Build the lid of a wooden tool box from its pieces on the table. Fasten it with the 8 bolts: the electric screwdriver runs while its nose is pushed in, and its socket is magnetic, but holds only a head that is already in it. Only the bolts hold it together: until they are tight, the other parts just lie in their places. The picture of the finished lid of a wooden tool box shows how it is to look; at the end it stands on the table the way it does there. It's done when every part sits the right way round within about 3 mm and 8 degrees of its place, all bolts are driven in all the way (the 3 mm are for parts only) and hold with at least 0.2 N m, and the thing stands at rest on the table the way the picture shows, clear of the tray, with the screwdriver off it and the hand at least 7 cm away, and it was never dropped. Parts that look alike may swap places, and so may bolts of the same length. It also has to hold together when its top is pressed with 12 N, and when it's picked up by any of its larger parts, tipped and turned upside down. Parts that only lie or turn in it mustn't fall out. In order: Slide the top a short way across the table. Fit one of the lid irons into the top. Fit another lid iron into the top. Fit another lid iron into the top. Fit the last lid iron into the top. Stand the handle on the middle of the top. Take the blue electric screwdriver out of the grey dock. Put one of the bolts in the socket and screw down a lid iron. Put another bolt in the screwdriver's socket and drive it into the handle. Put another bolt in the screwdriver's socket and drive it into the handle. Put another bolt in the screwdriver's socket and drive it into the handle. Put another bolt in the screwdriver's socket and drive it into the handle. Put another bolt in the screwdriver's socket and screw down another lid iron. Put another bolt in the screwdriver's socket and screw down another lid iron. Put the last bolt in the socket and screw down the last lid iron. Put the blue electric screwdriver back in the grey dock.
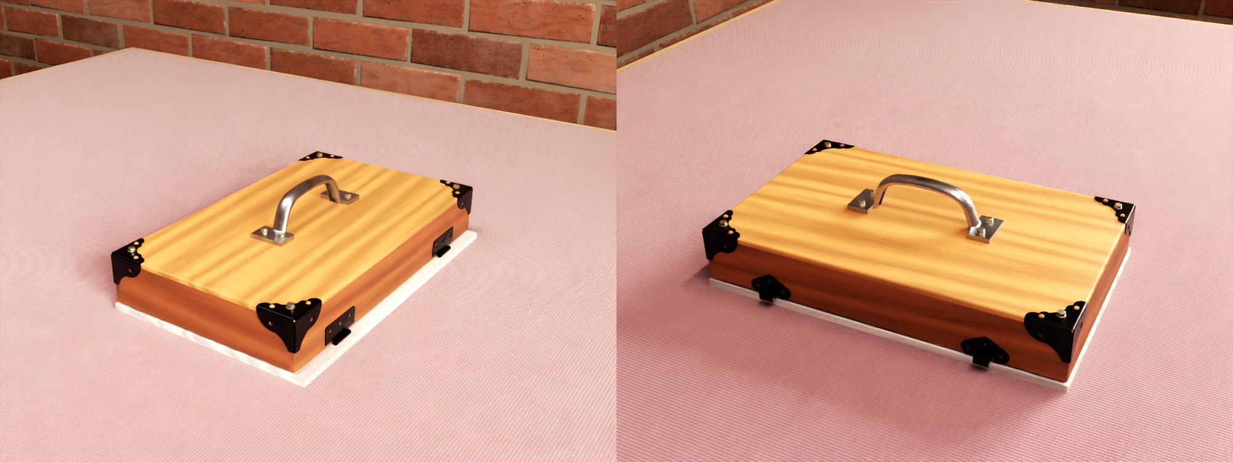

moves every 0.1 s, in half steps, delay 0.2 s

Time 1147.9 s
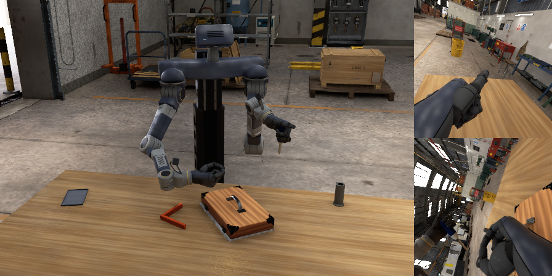C520 R513675645573471562568525431000t517540606i520551607m507545563r490543556l478542551e434679707 L570650636480559422404505528000t563404580i522468566m505467571r489469570l471455576e556687727

R502478489503496503500 L487504472502534510500t496498499
R501480487506496503500 L487504470501534511500
R502480489506496503500 L485504468498532511500t496499499
R502480489503496503500 L483504468492530512500
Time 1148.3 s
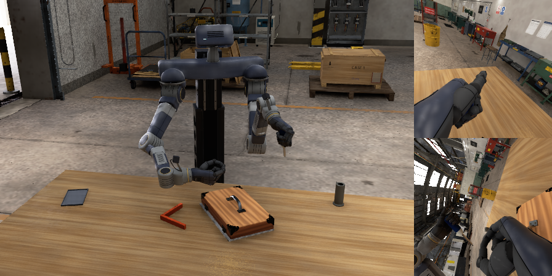C520 R513672643572471563569528434000t517540606i520551607m507545563r490543556l478542551e434674702 L567651630459559430413498549000t558402579i522468566m505467571r489469570l471455576e559685725

R502482491503496503500 L483506468488530513500t497499499
R501484493503498503500 L484506467487528515500
R501484493504498501500 L482506466484526515500
R500482492504496501500 L480508466480522517500
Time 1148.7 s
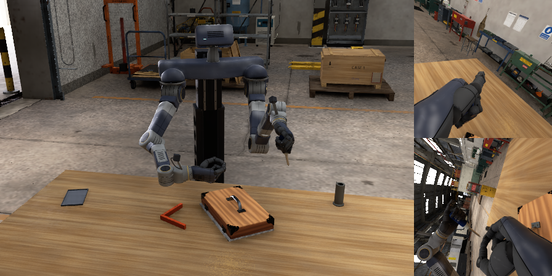C520 R514668640571470564570532437000t517540606i520551607m507545563r490543556l478542551e436670698 L562652623438549438427494568000t555400578i522468566m505467571r489469570l471455576e561684724

R501484493 L477510463477518517500
R501486496501498501500 L475510462474512517500
R501486496503498503500 L475512462473508519500
R500486494503498503500 L471512463473502519500
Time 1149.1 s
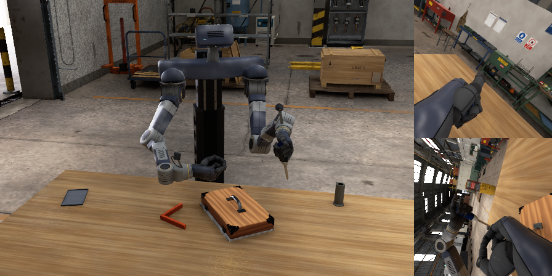C520 R514665637570469565571534439000t517540606i520551607m507545563r490543556l478542551e437667696 L556653613423528443441500580000t555400578i522468566m505467571r489469570l471455576e561685725

R500488494501498501500 L472512465473496519500
R501488496501498501500 L474512466476494518500
R503488497501498501500 L479518473481492515500
R501490499501498501500 L485526481485494511500
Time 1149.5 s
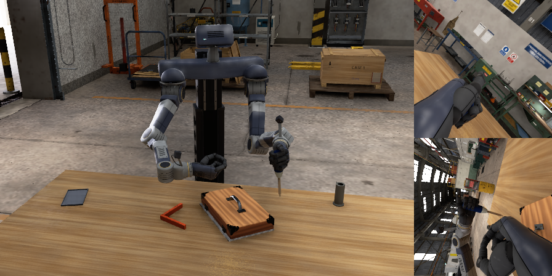C520 R514662635569469565572536441000t517540606i520551607m507545563r490543556l478542551e439664693 L551655605420507440441507580000t555400578i522468566m505467571r489469570l471455576e559687727

R500492500 L492536491492496506500
R500492500501498501500 L497540497
R501492499 L499536501500498500500
R501492499 L500530503
